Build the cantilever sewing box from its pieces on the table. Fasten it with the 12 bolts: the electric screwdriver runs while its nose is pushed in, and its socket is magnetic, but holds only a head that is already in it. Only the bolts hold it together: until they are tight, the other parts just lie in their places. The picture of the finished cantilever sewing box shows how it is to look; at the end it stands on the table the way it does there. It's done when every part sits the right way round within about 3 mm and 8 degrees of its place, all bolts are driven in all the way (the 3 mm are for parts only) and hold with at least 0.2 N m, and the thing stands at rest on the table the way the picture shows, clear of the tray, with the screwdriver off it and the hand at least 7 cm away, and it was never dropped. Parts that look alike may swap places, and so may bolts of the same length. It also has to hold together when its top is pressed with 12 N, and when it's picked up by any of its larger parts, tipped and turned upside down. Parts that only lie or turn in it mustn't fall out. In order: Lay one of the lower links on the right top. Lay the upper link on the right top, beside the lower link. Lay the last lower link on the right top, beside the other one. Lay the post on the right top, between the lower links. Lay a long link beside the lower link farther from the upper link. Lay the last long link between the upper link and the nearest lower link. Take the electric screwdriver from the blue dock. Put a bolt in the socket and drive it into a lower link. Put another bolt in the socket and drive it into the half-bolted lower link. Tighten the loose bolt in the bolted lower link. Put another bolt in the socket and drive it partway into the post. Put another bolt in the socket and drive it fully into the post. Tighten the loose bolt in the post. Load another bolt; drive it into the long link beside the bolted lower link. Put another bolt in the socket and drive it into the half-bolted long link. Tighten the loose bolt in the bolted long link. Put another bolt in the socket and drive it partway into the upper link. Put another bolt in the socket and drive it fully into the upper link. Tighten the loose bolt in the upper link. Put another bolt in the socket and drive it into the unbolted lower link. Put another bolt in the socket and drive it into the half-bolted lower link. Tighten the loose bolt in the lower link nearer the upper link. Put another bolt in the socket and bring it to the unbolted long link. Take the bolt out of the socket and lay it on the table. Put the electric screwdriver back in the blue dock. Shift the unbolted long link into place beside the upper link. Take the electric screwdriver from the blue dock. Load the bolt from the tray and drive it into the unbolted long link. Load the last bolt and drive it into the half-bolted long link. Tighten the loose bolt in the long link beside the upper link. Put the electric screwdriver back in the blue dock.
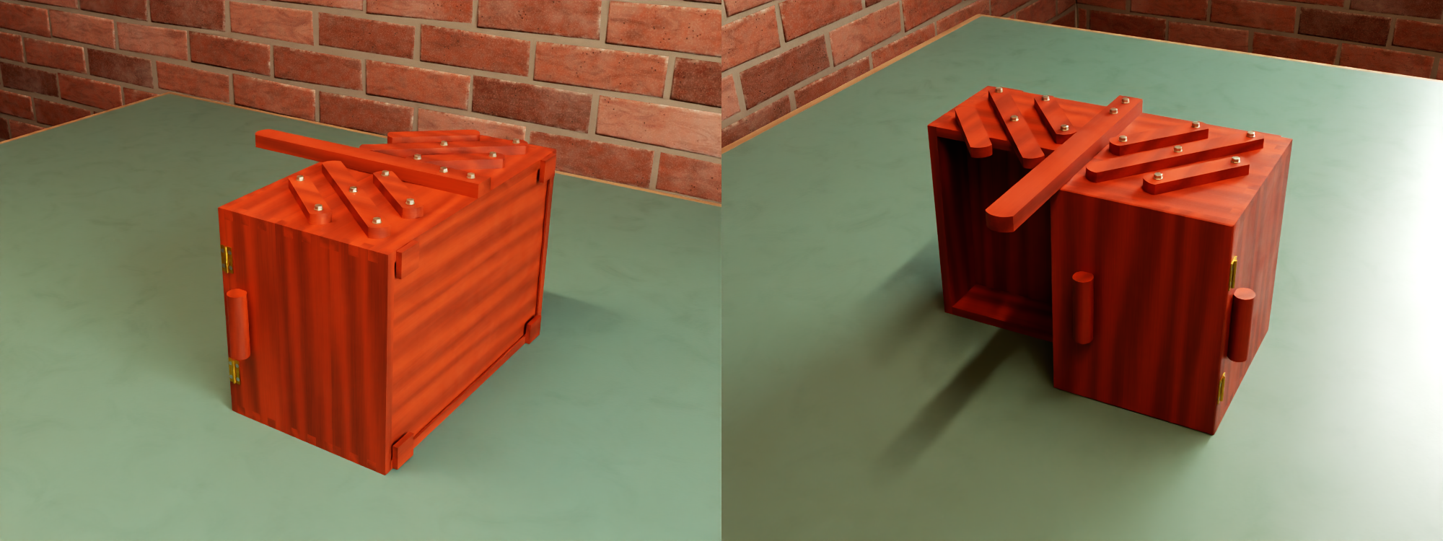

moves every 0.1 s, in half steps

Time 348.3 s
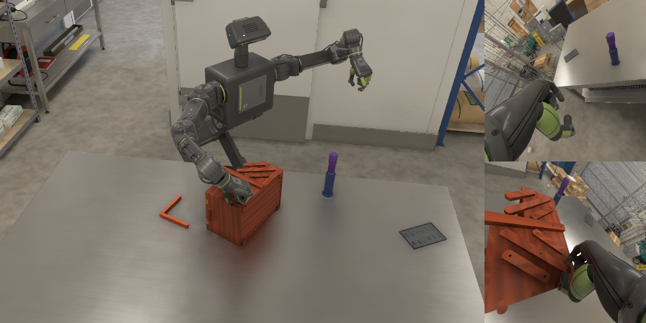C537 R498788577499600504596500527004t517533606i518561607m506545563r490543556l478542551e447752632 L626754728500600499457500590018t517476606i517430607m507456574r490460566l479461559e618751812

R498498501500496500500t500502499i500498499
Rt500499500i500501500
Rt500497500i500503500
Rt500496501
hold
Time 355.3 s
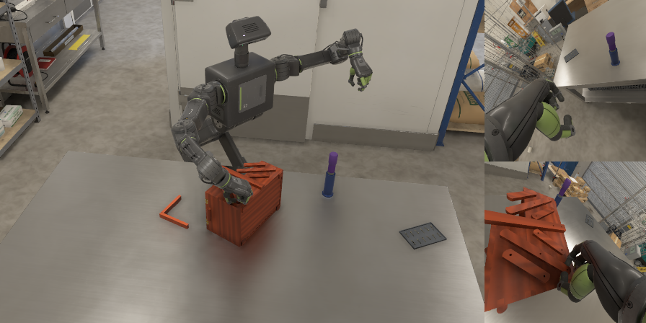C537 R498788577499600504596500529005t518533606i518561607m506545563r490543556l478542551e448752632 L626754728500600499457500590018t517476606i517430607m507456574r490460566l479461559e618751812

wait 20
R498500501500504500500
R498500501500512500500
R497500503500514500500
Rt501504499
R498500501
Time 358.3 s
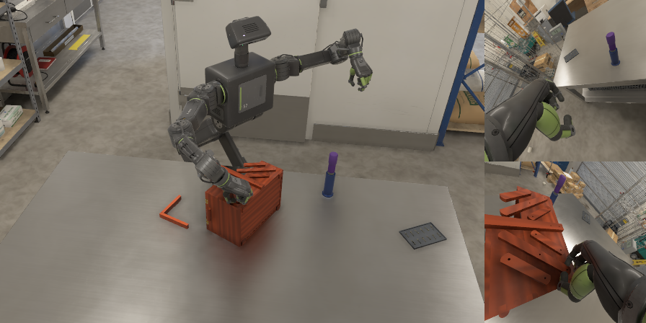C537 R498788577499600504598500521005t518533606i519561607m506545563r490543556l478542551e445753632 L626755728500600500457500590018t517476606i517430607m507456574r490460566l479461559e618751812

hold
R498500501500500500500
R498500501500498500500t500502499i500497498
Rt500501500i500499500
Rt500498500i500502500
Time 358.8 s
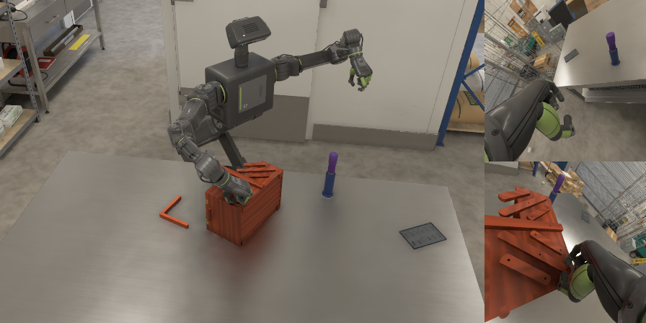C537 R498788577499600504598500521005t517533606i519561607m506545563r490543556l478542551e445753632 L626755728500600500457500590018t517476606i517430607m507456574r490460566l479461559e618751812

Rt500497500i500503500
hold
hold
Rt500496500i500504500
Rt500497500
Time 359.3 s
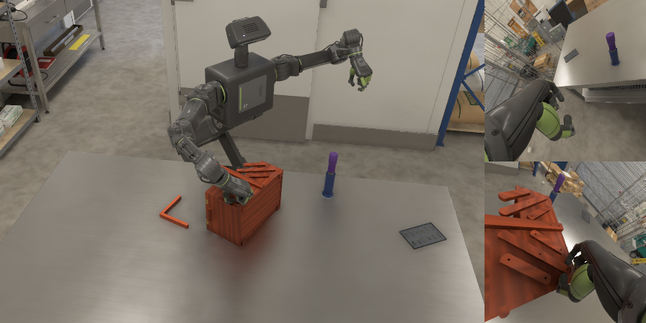C537 R498788577499600504598500521012t517528606i519566607m506545563r490543556l478542551e444753632 L626754728500600500457500590018t517476606i517430607m507456574r490460566l479461559e618751812

Ri500502500m500500501r500500501l500500501
Ri499501501m500499505r500498504l500498504
Rt500499501m500498507r500499503l500499503
Rm500498507r500498506l501498505
Rm500500505l501499504
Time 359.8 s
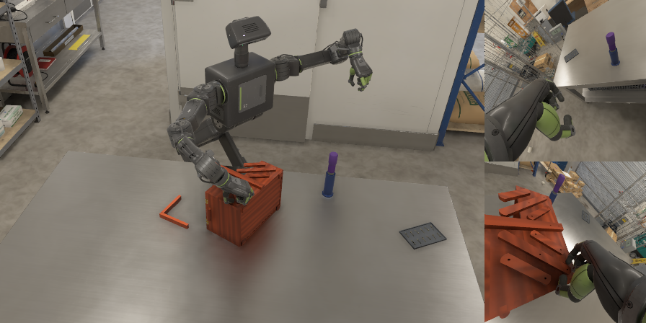C537 R498788577499600504598500521013t518526606i518567607m506543570r490541561l478540555e444753632 L626754728500600499457500590018t517476606i517430607m507456574r490460566l479461559e618751812

Rr500499504
Ri499500500r500500502
Rl500500501
hold
Rt499500500
hold
hold
Ri500501501
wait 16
Ri499502501
hold
hold
hold
hold
hold
hold
hold
hold
hold
hold
Ri500501501
hold
hold
Ri500501500
hold
hold
Rt501500500
Ri500501501
hold
hold
hold
hold
hold
hold
hold
hold
hold
hold
hold
Ri499500501
hold
hold
hold
hold
hold
hold
Ri500501500
hold
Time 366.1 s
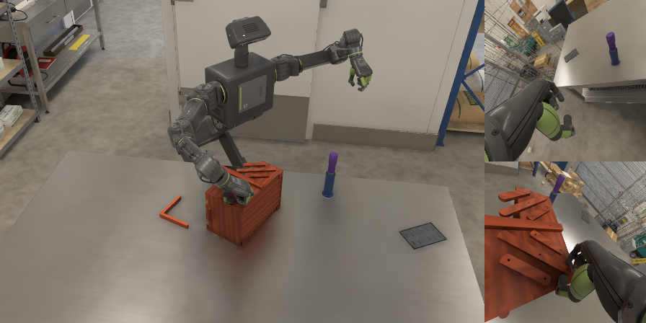C537 R498788577499600504598500521014t518526606i517567608m506544572r490541564l479539558e445753632 L626754728500600500457500590018t517476606i517430607m507456574r490460566l479461559e618751812

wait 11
Ri500500501
hold
hold
hold
hold
hold
hold
hold
hold
hold
Ri500501500
hold
hold
hold
hold
hold
hold
hold
hold
Ri500500501
hold
hold
hold
hold
hold
hold
hold
hold
Ri499500500
Ri500500499
hold
hold
hold
Rt499500500i500500501
hold
hold
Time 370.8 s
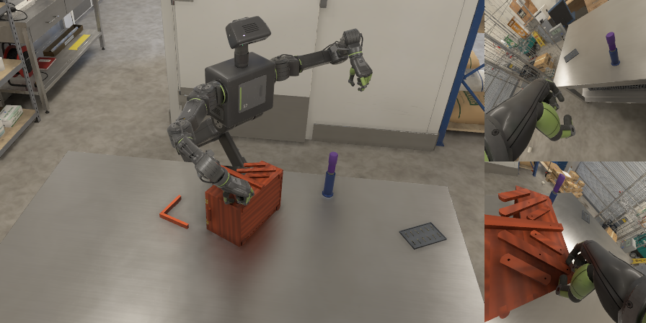C537 R498788577499600504598500521014t517527606i518567607m506544572r490541564l479539558e444753632 L626754728500600500457500590018t517476606i517430607m507456574r490460566l479461559e618751812

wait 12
Ri500501500
hold
hold
hold
hold
hold
hold
hold
hold
Ri499500501
hold
hold
hold
hold
hold
hold
Ri500501501
hold
hold
hold
hold
hold
Ri500501500
hold
hold
hold
hold
hold
hold
hold
hold
hold
hold
hold
Ri499500501
hold
hold
hold
Ri500501501
hold
hold
hold
hold
hold
hold
Ri500501500
hold
hold
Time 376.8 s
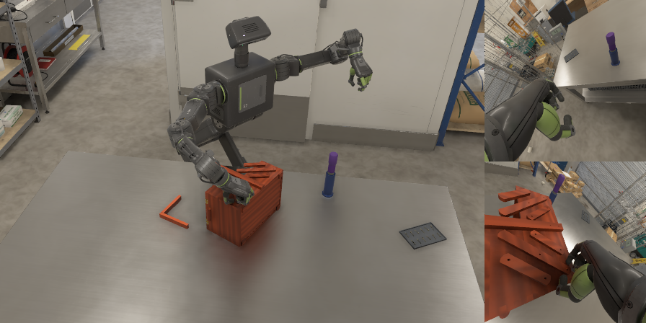C537 R498788577499600504598500521014t517527606i517567608m506544572r490541564l479539558e445753632 L626754728500600500457500590018t517476606i517430607m507456574r490460566l479461559e618751812

hold
hold
hold
hold
hold
Ri499501501
hold
hold
hold
hold
hold
Ri500501501
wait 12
Ri500501500
hold
hold
R500496503
R500492503
R498484501
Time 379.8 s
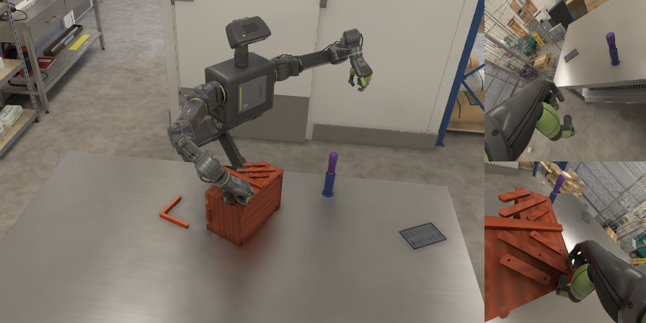C537 R498787577499600504598500521014t517527606i517568608m506544572r490541564l479539558e445752632 L626754728500600500457500590018t517476606i517430607m507456574r490460566l479461559e618751812

R498478501t500498500i499501500m500500501r500500501l500500501
R500456503m500500502
R499422506i500501500r500500502
R499412521498510501500t500498500i500502500
R500428544498522501500
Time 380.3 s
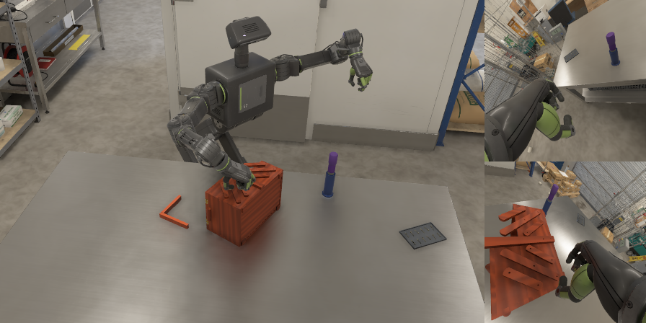C537 R499773579499600504598500518017t517524606i517569608m506543574r490541566l479539559e445747633 L626755728500600500457500590018t517476606i517430607m507456574r490460566l479461559e618751812

R498444561497532500500e417492525
R499456574497538500500 Le500500500
R500464585499544498500
R505466594499548498500
R505468600498552501500
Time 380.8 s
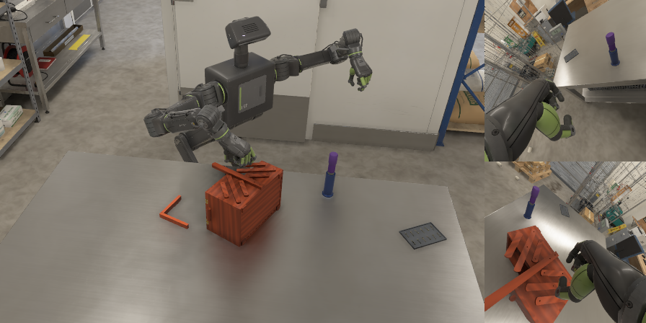C537 R499761602500600501597500477019t517523606i517571608m506544574r490541566l479539559e423746641 L626754728500600500457500590018t517476606i517430607m507456574r490460566l479461559e618751812

R506464599498552501500
R504468590500546500500
R503476570500536500500
R501482551500528500500
R501488530500516500500
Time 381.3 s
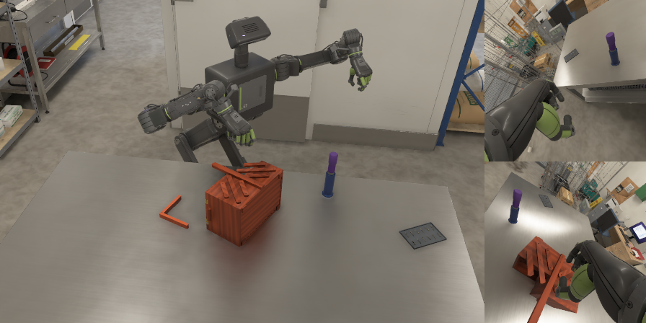C537 R500754621500600499583500444019t517523606i517571608m506544574r490541566l479539559e416746646 L626754728500600499457500590018t517476606i517430607m507456574r490460566l479461559e618751812

hold
hold
hold
hold
hold
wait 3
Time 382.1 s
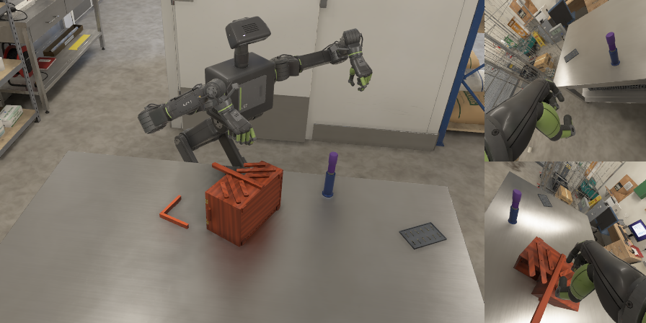C537 R500754621500600499583500444019t517523606i517571608m506544574r490541566l479539559e416745645 L626754728500600499457500590018t517476606i517430607m507456574r490460566l479461559e618751812

R498492501 L498492501
R500480503e500482500 L498478501e500480500
R501464502e500464500 L500464500e498464501
R500452500e498450501 L500452500e500450503
R498444501e497444500 L500446500e500444503
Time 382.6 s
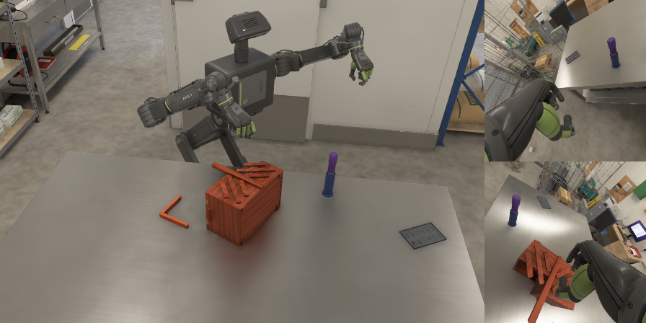C537 R500747621499600499583500444019t517523606i517571608m506544574r490541566l479539559e417739645 L626748728500600500457500590018t517476606i517430607m507456574r490460566l479461559e618744812

R498436501e499436498 L498436501e501436502
R498434501e499434498 L498432501e501434502
R498434501e497434497 L498434501e503436500
R498440501e498438494 L498440501e503440500
R500448500e498448494 L498450501e504448502
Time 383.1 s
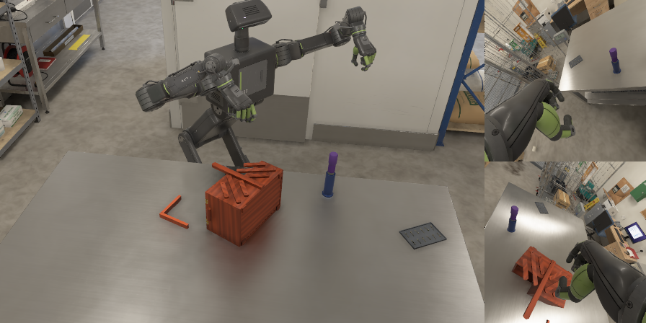C537 R500729621499600500583500444019t517523606i517571608m506544574r490541566l479539559e417722646 L626729728500600500457500590018t517476606i517430607m507456574r490460566l479461559e617727811

R500460500e496458493 L500458500e504458502
R498472501e496472493 L500474500
L500488503e504488502
Re497496497
hold
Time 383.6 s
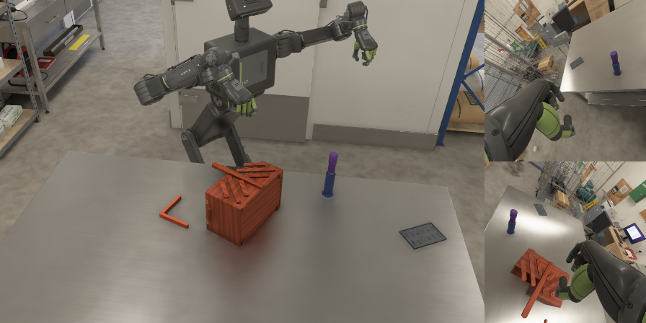C537 R501725621499600500583500444019t517523606i517571608m506544574r490541566l479539559e416715646 L626725728500600499457500590018t517476606i517430607m507456574r490460566l479461559e618721812

hold
hold
hold
hold
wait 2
B500501498
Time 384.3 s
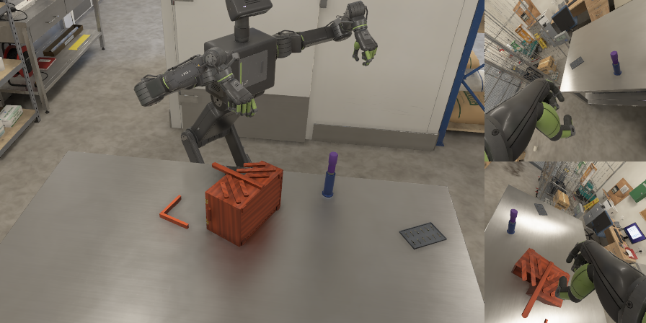C537 R500725621499600500583500444019t517523606i517571608m506544574r490541566l479539559e416716645 L626725728500600500457500590018t517476606i517430607m507456574r490460566l479461559e618721812

B502506492
L498498501 B504515483
R504496505500502500500 B506524472
B509532462
B512539453
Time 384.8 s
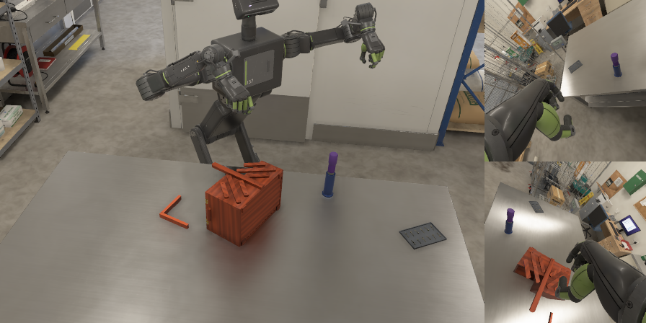C537 R498724627500600500576500435019t517523606i517571608m506544574r490541566l479539559e417715656 L633724721500600499466501594018t517476606i517430607m507456574r490460566l479461559e631721806

B514546444
B515550438
B517555432
B518559428
B520562424
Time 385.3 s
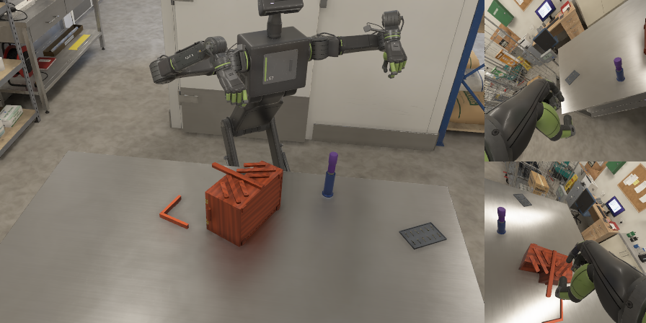C537 R495724640500600500558500418019t517523606i517571608m506544574r490541566l479539559e424716688 L649724698500600499490501600018t517476606i517430607m507456574r490460566l479461559e667721782

R506498501 B520562424
B521563423
B520561425
B519559427
B517555433
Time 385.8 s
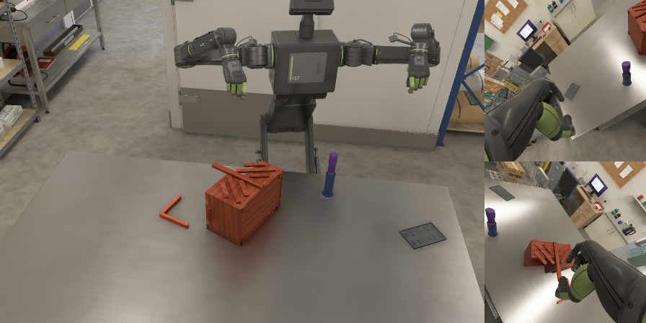C537 R498724654499600500535500406019t517523606i517571608m506544574r490541566l479539559e441716722 L661725671499600500516500599018t517476606i517430607m507456574r490460566l479461559e702721744

B515551438
B513545445
B511538453
B509530463
B506523473
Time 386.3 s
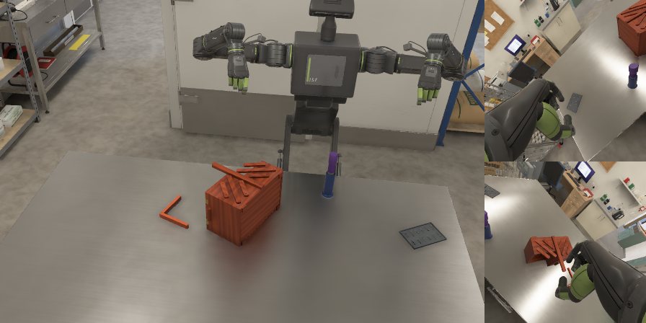C537 R501724665499600500515500401019t517523606i517571608m506544574r490541566l479539559e459716742 L665725648499600500536500593018t517476606i517430607m507456574r490460566l479461559e718721713

B504515483
B502506493
hold
hold
hold
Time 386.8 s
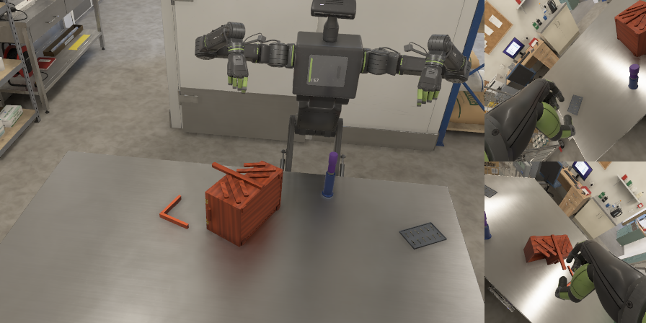C537 R500725666500600500513500401019t517523606i517571608m506544574r490541566l479539559e462716745 L664724646500600500537500593018t517476606i517430607m507456574r490460566l479461559e720721708

hold
hold
hold
hold
hold
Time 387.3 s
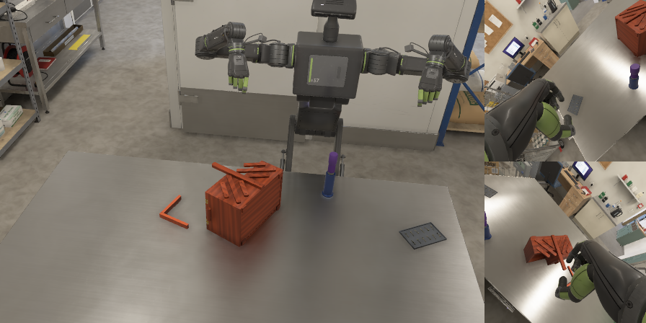C537 R501724666499600500513500401019t517523606i517571608m506544574r490541566l479539559e462716744 L664725646500600500537500593018t517476606i517430607m507456574r490460566l479461559e720721708

hold
hold
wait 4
Rt500500501i500501502m500500501
Rt501495508i499507510m499500510r500499504l500499501
Rt501484516i500520516m498507529r500499521l501497513
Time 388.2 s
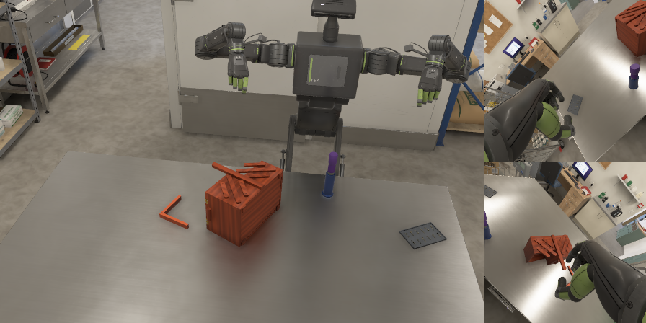C537 R501725666500600500513500401023t517521611i516575615m506543580r490540569l479539560e462716744 L664725646500600500537500593018t517476606i517430607m507456574r490460566l479461559e720721708

Rt500473516i502526514m498535546r498522548l499508537
Rt499472509i504526506m498555540r496557551l494539548
Rt499481502i504515501m499550522r497560533l491561532
Rt498491500m501527505r500542509l493553509
Rt498495499i502501500m500515500r501517498l498531493
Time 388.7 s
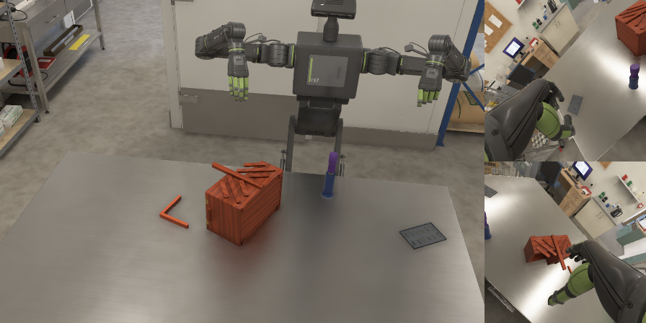C537 R501725666500600500513500401096t516490624i520605624m504598626r487597623l471592608e462716744 L664725646500600500537500593018t517476606i517430607m507456574r490460566l479461559e720721708

Ri501501500r501510498l501512494
Rr500507499l501506496
hold
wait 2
R501498502
R502498493497498503500
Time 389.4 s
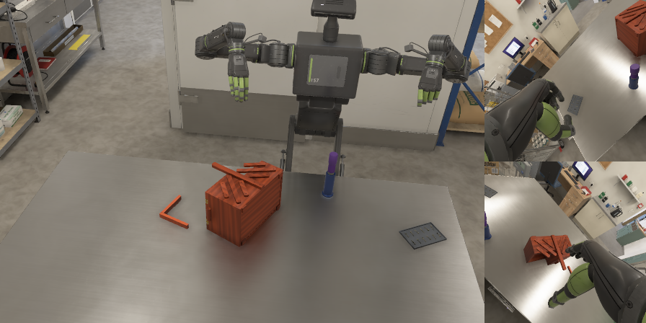C537 R501724666499600500514500401096t515487623i521606624m504606626r488607622l473601604e462716744 L664725646500600500537500593018t517476606i517430607m507456574r490460566l479461559e720721708

R504498483491496505500
R507500471485494510500
R511498460480492514500
R515496449473488517500
R521494441468484521500
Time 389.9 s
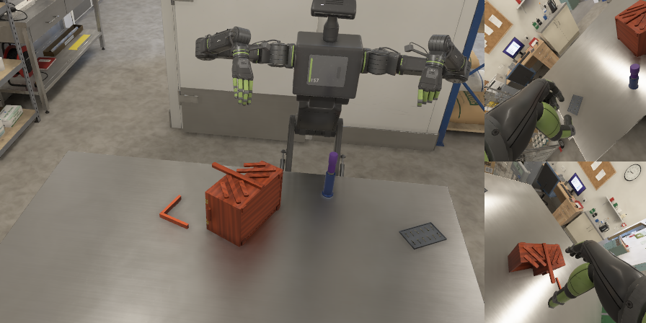C537 R503724656490598485521487403096t515487623i521606624m504606626r488607622l473601604e463715741 L664725646500600500537500593018t517476606i517430607m507456574r490460566l479461559e720721708

R530490433464480525500e506494479
R539486431458476527500
R548478432453472528500
R556470436448468528500
R561462442445466525500
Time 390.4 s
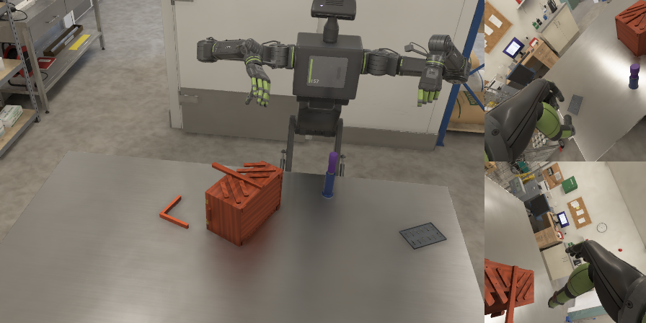C537 R515718633475576440552458426096t515487623i521605624m504606626r488607622l473601604e464715734 L664725646500600500537500593018t517476606i517430607m507456574r490460566l479461559e720722708

R564454452443464519500
R567450465442462517500e501512486
R567452481443460516500
R573456497445456515500
R575468513449454516500
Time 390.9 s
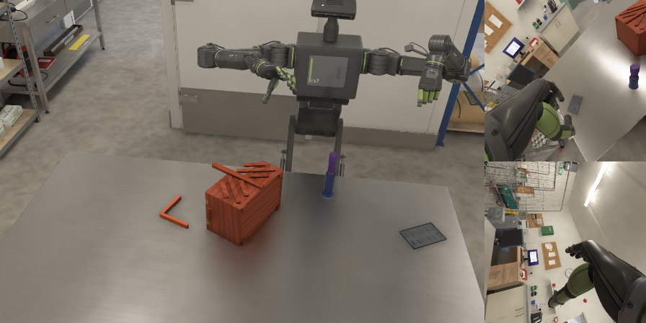C537 R532706625493536407577443472096t515487623i521605624m504606626r488607622l473601604e465719729 L664725646500600500537500593018t517476606i517430607m507456574r490460566l479461559e720721708

R578482529453450521500e501522489
R577500540456450526500 Le501498502
R576518551462448529500
R571540558469450531500e502524490
R562546563473450533500
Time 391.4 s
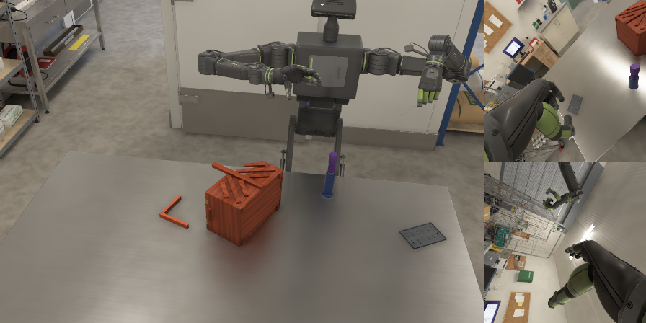C537 R557708638538502408588468535096t515487623i521605624m504606626r488607622l473601604e466725727 L664725646500600500537500593018t517476606i517430607m507456574r490460566l479461559e720721708

R549564563478454533500e504524492
R538570562481456534500e502524493 Le501496502
R527576558487460534500e502522493
R518570553491464533500 Le502490506
R510574546494470531500e503518495
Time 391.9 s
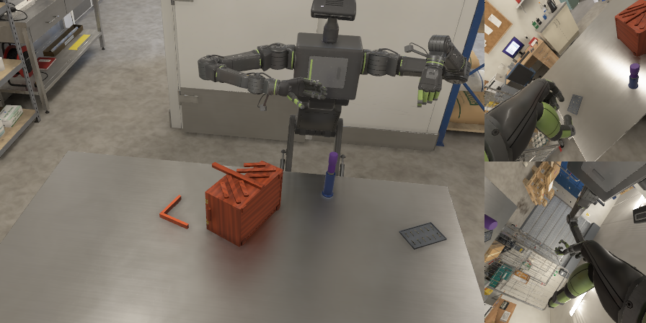C537 R567727653567506426574499567096t515487623i521605624m504606626r488607622l473601604e466730725 L664725646500600500537500593018t517476606i517430607m507456574r490460566l479461559e720722708

R505558540493474526500 Le501496502
R500558534496478524500e503518495
R498538525497484518500 Le504490505
R497534518501490514500e503514497
R497514513499494508500
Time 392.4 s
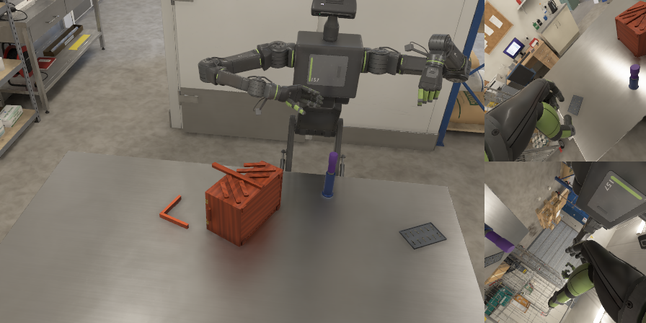C537 R567741661577518439560515579096t515487623i521605624m504606626r488607622l473601604e466732725 L664724646499600500537501593018t517476606i517430607m507456574r490460566l479461559e720720708

R498512507501496504500
hold
hold
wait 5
R500500503
R500510503
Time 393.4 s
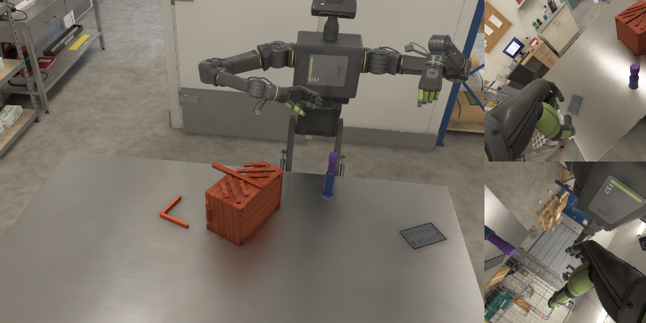C537 R567742661577519439558516580096t515487623i521605624m504606626r488607622l473601604e467733725 L664725646500600500537500593018t517476606i517430607m507456574r490460566l479461559e721721708

R500526503
R500546503
R498564504
R497580503
R498590501
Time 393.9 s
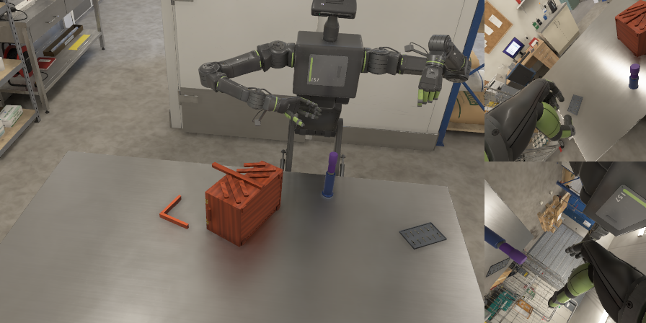C537 R567756662577519439559515580096t515487623i521605624m504606626r488607622l473601604e467739726 L664725646500600500537500593018t517476606i517430607m507456574r490460566l479461559e721721708

R503594500
R506590498498500501500
R515578490
R524566482
R535548476
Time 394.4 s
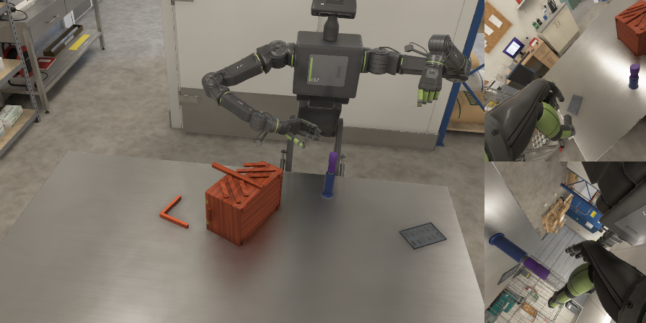C537 R570779659577519440558516580096t515487623i521605624m504606626r488607622l473601604e471750723 L664725646500600500537500593018t517476606i517430607m507456574r490460566l479461559e721721708

R538536474
R535526474e528518461
R532522476
R524514482
R517510489
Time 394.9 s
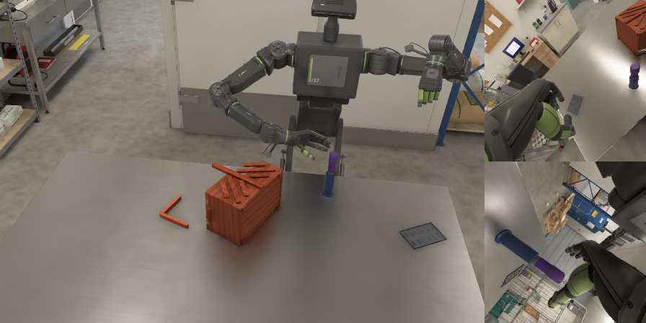C537 R580787652577519440558516580096t515487623i521605624m504606626r488607622l473601604e478755713 L664725646499600500537500593018t517476606i517430607m507456574r490460566l479461559e720721708

hold
R500500500
hold
hold
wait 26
R503500500
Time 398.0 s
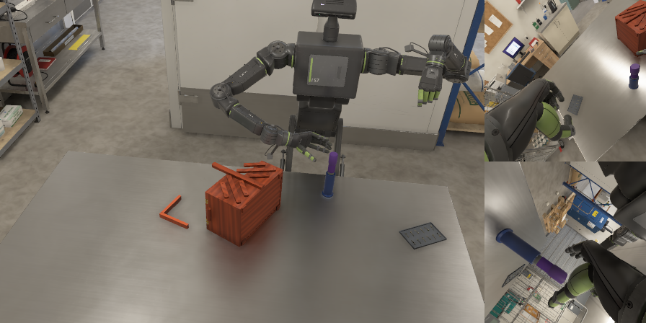C537 R581787651577519439558516580096t515487623i521605624m504606626r488607622l473601604e479756712 L664725646499600500537500593018t517476606i517430607m507456574r490460566l479461559e721721708

R509500495
R517502489
R524504482
R532506476
R540506473
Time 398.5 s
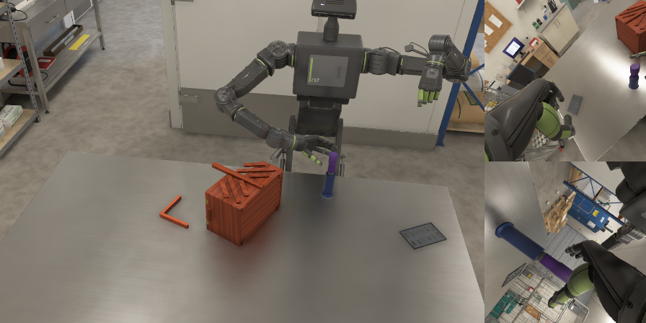C537 R586789647577519439558516580096t515487623i521605624m504606626r488607622l473601604e484758707 L664725646500600500537500593018t517476606i517430607m507456574r490460566l479461559e721721708

R543508470
R543508467
R540506470
R535506474
R527504480
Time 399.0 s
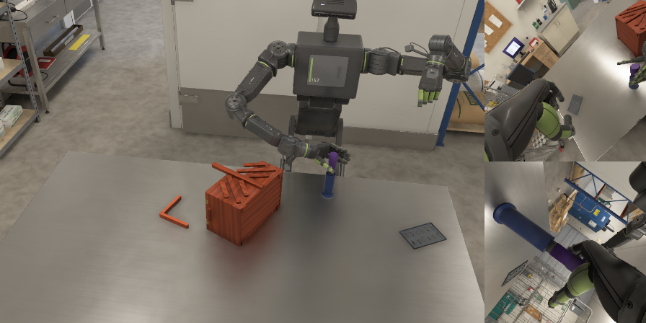C537 R598792638577519440558516580096t515487623i521605624m504606626r488607622l473601604e495761698 L665725646499600500537500593018t517476606i517430607m507456574r490460566l479461559e721721708

R518502488
R512500493
R507500496
hold
hold
R498498501
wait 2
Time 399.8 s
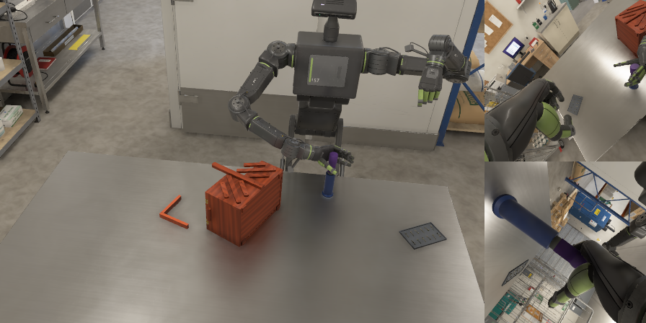C537 R601792635577519439558516580096t515487623i521605624m504606626r488607622l473601604e499761696 L664725646499600500537500593018t517476606i517430607m507456574r490460566l479461559e721721708

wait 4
Rt502505502i500489503m500497500
Rt508524504i500456497m501478497r500485502l499500500
Rt514550498i499435471m501441474r501450491l502473505
Rt516565484i500449444m502440452r502432461l505442490
Rt511550480i500481446m499460444r502449438l506438459
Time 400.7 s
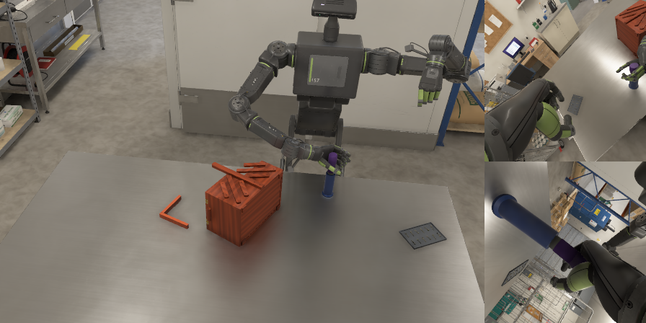C537 R601792635577519439558516580019t525521626i521548611m507563614r488573620l473586609e499761696 L664725646499600500537500593018t517476606i517430607m507456574r490460566l479461559e721721708

Rt505529483m499489463r502479447l507465448
Rt501512490i500504483m501498486l501494462
Rt501508492i500504487m501501490r500503487l499502484
Rt501507494i500506487m501502489r500504487l500501494
Rt501506496i500506486m500502488r500505486l500500496
